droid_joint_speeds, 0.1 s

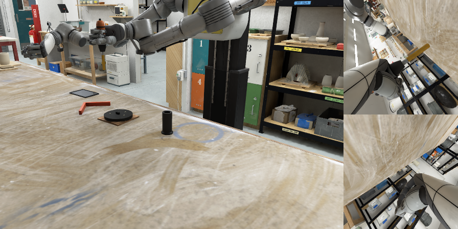R joints 30 50 -25 86 32 -26 -80, 830 -466 278, 90 -42 -9, 36 85 -39, 0, tips 19 45 122, 20 57 123, 7 48 68, -11 47 60. L joints 76 27 -93 98 -16 -73 20, 730 -58 348, 93 37 -6, -37 93 5, 0, tips 22 -64 115, 22 -41 73, 6 -40 72, -10 -37 66. Torso joints 782. Base. Camera 1307 857 457, -69 -63 -35, -67 74 1

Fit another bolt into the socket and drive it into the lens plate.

[0.03, -0.05, -0.06, 0.06, 0.21, 0.53, -0.07, 1.00, 0.000, 0.000, 0.000, 0.000, 0.000, 0.000, 0.000, 0.000, 0.000, 0.000, 0.000, 0.000, 0.00, 0.00, 0.00, 0.00, 0.00, 0.00, 0.00, 1.00, 0.000, 0.000, 0.000, 0.000, 0.000, 0.000, 0.000, 0.000, 0.000, 0.000, 0.000, 0.000, 0.000, 0.000, 0.000, 0.00]
